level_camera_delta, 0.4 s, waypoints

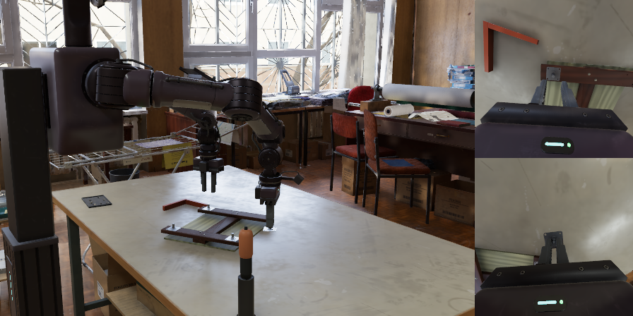R 99 533 1531, 0 100 0, -20 0 -98, 9. L -112 540 1946, 0 100 0, 90 0 -44, 29. Base. Camera 651, 0 21 98, 100 0 0

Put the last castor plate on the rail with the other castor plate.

R501500498500501500491 L501499498500500499500 B503511520
